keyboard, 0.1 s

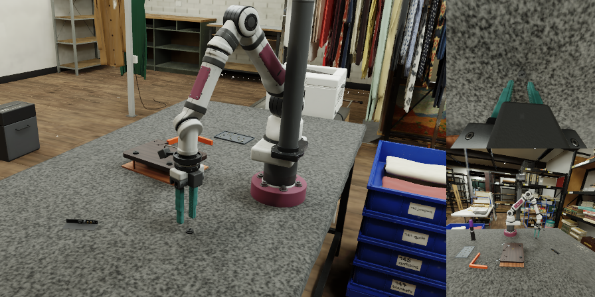R -71 548 941, 0 100 0, -69 0 -72, 30. Camera 587, 2 36 93, 100 -4 0

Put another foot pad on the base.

> d2 f5 s3 q1
